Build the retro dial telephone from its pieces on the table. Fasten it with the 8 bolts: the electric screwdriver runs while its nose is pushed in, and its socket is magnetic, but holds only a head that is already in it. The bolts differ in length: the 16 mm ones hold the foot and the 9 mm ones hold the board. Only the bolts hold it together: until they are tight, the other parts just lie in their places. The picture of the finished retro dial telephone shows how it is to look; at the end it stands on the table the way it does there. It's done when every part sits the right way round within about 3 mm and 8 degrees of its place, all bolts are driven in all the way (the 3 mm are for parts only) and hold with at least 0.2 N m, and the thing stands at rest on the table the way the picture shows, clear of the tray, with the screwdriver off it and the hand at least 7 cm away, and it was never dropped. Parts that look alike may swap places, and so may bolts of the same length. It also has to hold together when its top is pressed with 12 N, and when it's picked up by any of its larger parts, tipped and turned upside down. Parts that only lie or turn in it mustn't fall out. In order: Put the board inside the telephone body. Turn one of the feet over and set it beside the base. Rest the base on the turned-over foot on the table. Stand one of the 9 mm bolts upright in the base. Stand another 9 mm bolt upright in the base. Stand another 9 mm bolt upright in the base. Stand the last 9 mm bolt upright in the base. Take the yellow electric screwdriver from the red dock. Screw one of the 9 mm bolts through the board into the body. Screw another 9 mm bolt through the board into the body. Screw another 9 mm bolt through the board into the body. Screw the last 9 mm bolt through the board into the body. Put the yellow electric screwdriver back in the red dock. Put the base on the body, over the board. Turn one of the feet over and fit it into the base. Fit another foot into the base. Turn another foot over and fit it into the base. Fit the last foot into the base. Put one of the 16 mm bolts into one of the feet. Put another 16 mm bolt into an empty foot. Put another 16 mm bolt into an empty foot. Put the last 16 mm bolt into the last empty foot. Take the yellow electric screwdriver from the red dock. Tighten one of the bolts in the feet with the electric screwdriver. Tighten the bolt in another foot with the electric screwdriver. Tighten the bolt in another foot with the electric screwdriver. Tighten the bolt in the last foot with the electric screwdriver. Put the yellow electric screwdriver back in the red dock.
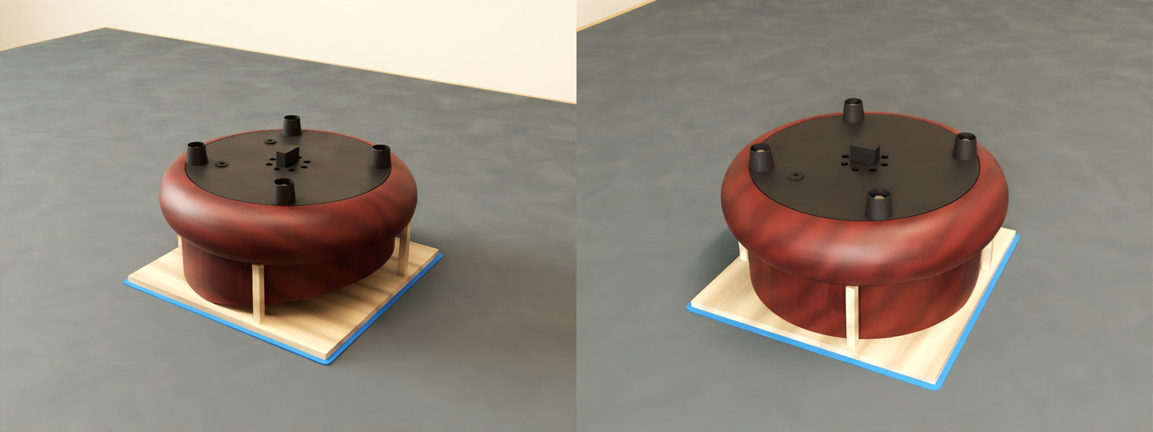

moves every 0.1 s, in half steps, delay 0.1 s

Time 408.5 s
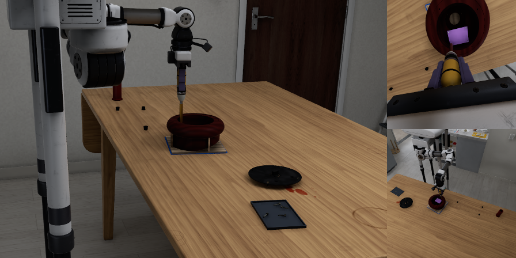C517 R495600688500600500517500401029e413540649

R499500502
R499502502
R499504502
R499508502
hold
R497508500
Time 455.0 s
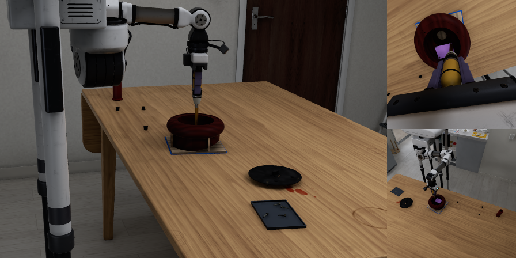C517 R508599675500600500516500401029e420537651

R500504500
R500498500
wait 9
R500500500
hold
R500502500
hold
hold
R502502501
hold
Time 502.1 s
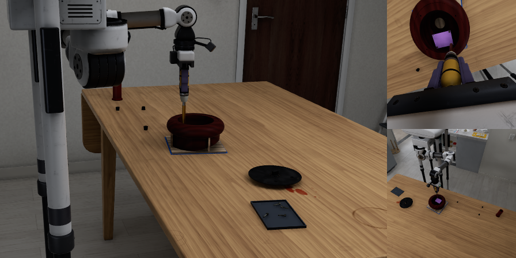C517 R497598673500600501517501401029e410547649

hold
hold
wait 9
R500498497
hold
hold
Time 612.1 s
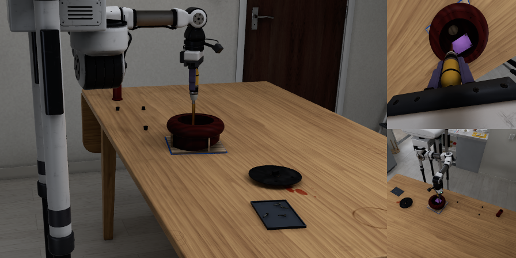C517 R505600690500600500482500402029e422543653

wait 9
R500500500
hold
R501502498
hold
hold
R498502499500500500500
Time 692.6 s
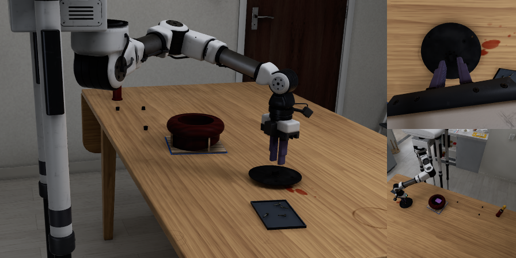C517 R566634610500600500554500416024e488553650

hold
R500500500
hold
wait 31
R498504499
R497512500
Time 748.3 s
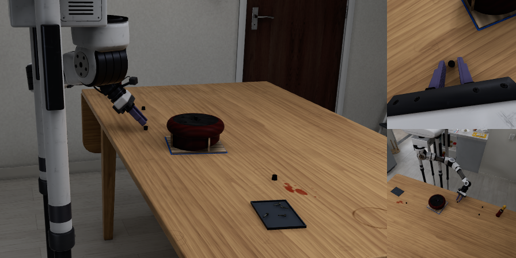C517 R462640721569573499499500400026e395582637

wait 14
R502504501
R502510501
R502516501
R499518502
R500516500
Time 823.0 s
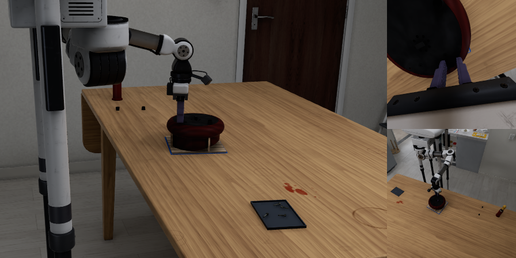C517 R495621671500600501499501400022e410542649

R500452497
R498460499
R500474500
R502488501
hold
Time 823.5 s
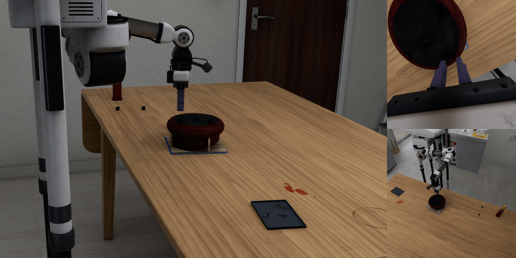C517 R495612671500600501499501400022e409538647

R500500500
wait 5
B500502500
B499506500
B498510500
B498514500
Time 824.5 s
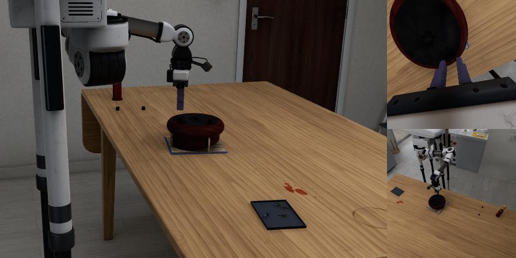C517 R494612673500600501499501400022e408538649

B497517500
B497520500
B496523500
B495527500
B495530500
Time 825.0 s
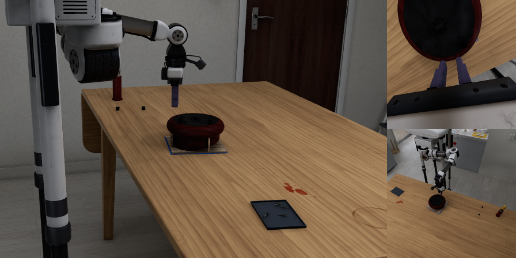C517 R489612683500600501499501400022e403538659

B495533500
B494535500
B494537500
B494539500
B493541500
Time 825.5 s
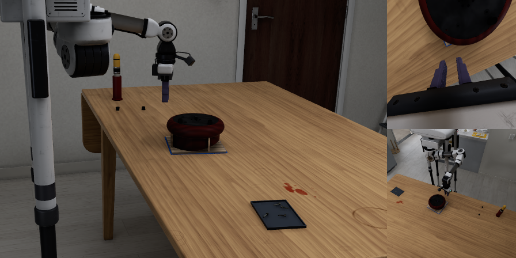C517 R480612700500600501499501400022e394538676

B493543500
B493544500
B492545500
B492545500
B492546500
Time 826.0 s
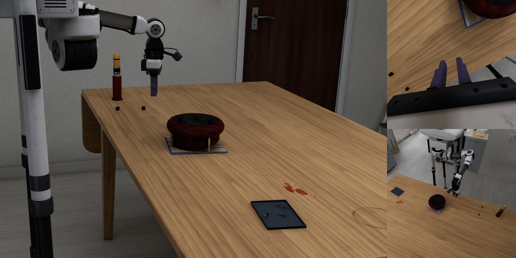C517 R468612721500600501499501400022e382538697

B493546500
B493545500
B493544500
B492544500
B493543500
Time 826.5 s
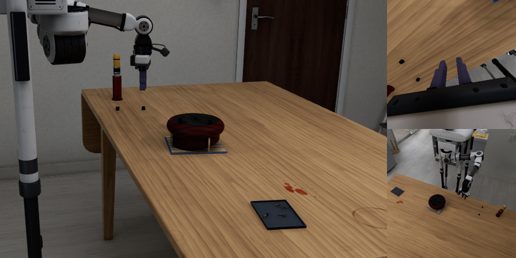C517 R457612742500600501499501400022e371538719

B493541500
B494539500
B494537500
B494535500
B494533500
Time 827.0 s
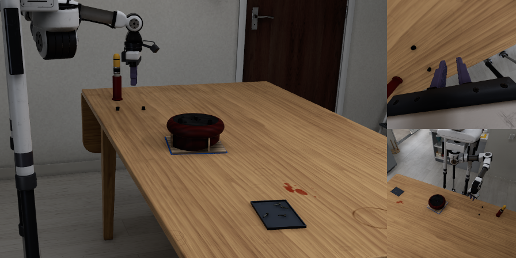C517 R447612761500600500499500400022e361538737

B495530500
B496527500
B496524500
B497521500
B497517500
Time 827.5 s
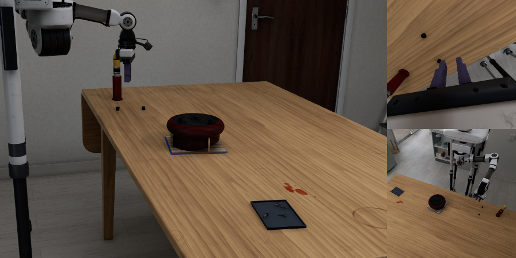C517 R440612773500600500499500400022e354538749

B498513500
B498509500
B499506500
hold
hold
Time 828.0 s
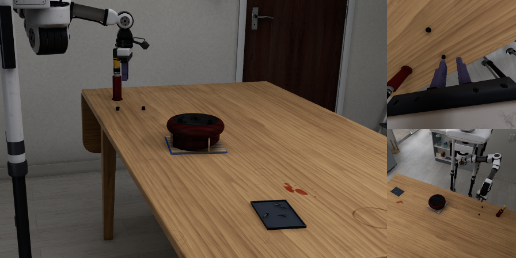C517 R438612777500600500499500400022e352538753

hold
hold
hold
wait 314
R500502500500502497500
R499504502500504494500
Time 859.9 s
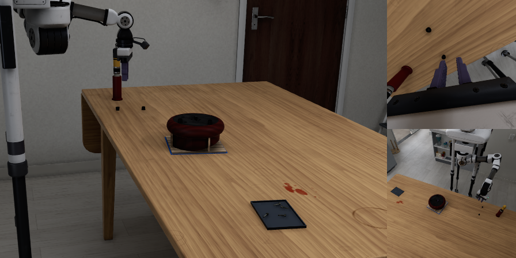C517 R438612777500600501498501400022e351538753

R498510506499508492505
R496518510499514486500
R492524512497518479503
R491526513498522475500
R490528515497524473500
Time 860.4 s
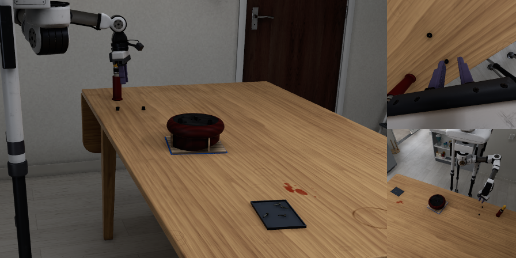C517 R436617779515599498485500401027e343547750

R490530515494524474500
R490530515491524474500
R490528512491524474500
R490528512491524474500
R488528511490526475500
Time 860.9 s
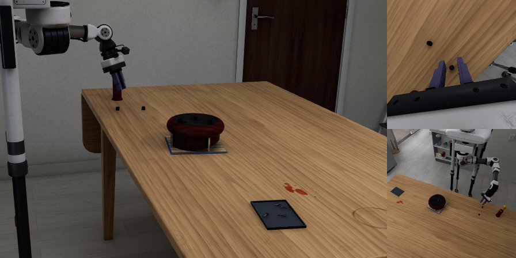C517 R433625783537592485463500407025e334564745

R488528511490526475504
R488528511488524477500
R488528511487524478500
R490526512484524478500
R491528511486522480497
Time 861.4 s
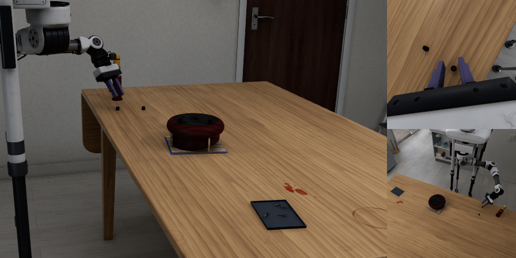C517 R430632786550579465443500418029e336579743

R489532509487520484500
R492530506491514489500
R495526503495506496507
R499520502
hold
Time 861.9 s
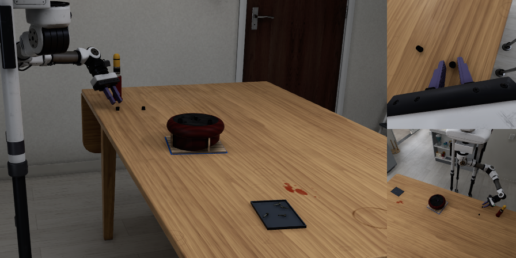C517 R428639787552572455435500424026e341585745

R500502500
hold
hold
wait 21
R500506500
R502512501
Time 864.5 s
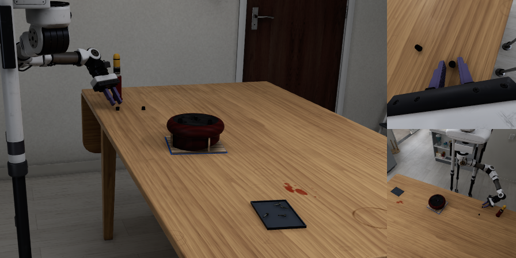C517 R428640787552572455435500424026e341586745

R503516500
R503518500
R500516500
R500514500
hold
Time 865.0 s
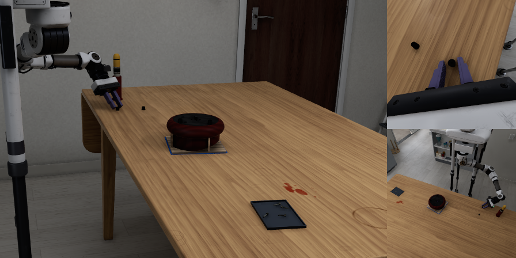C517 R428644787552572455435500424026e342588745

hold
R500500500500500500484
hold
hold
hold
hold
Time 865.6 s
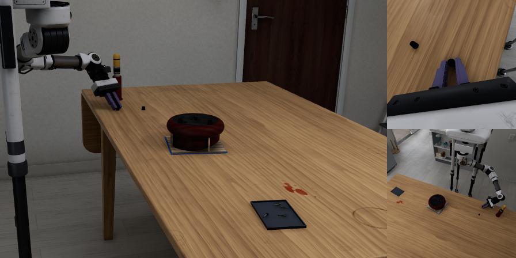C517 R429645787552572455435500424015e342588745

hold
R500500500500500500495
R500500500500500500504
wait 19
R499498502503500503500
R499496502506500505500
R499496502511500512500
R500496500517500520500
R500496500522500524500
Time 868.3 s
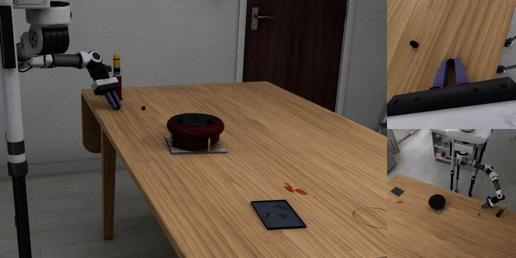C517 R428644788547578459435500424015e341583745

R500498500525500527500
R499498502526500528500
R499498502525500529500
R499498502525500529500
R498500499525500529500
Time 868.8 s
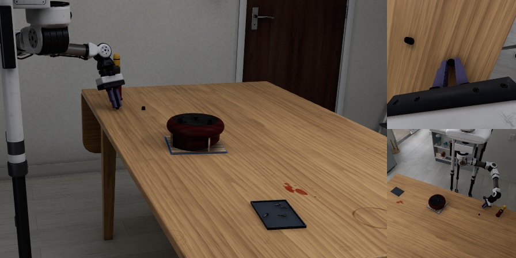C517 R428643788525594479435500424015e342570749

R500500500526500528500
R500500500526500528500
R500500500525500529500
R500498500525500529500
R500498500525500529500
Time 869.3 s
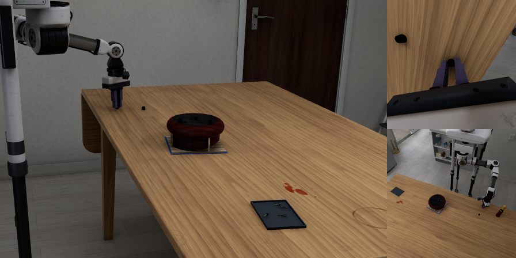C517 R428643788499600502435500424015e350558755

R500500500525500529500
R500502500526500528500
R499504502526500528500e557486520
R499504502525500529500
R500504500525500529500
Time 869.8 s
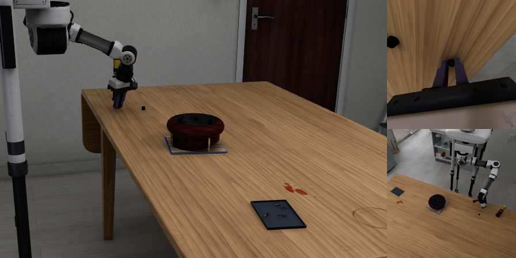C517 R428644788473593524435501424015e364553761

R502502501525500529500
R501502498523500525500
R501502498517500520500
R500504500512500513514
R500502500505500507509
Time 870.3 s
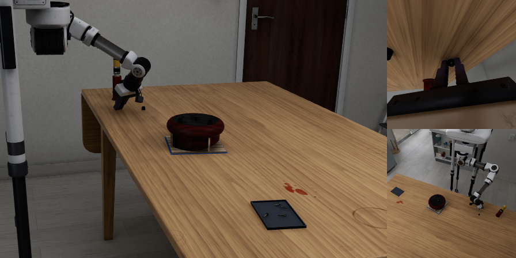C517 R428645788453578541434501424015e378552764

hold
R500500500
hold
hold
hold
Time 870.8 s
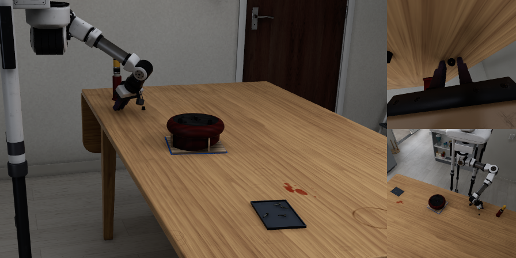C517 R428645788452577542434500424024e379552764

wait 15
R498500499497500497500
R497498500495500493500
R499496502489500485500
R500498500481500479500
R498498499477502475500e437506488
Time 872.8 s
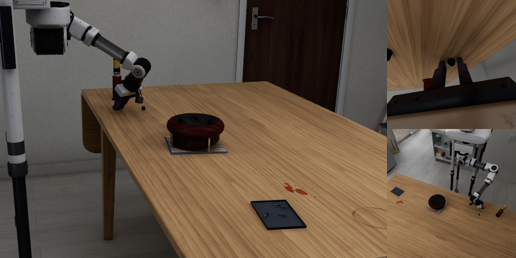C517 R428644788458583537434501424024e372551763

R500498500475502473500
R499498502475500473500
R499502502474500472500
R499498502475502471500
R500498500475500471500
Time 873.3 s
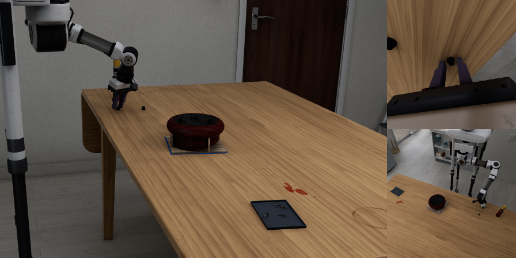C517 R428644788481597517434500425024e356554758

R500496500474500472500
R500498500474502472500
R500498500475502471500
R502498501475500471500e463544479
R500498500475500473500
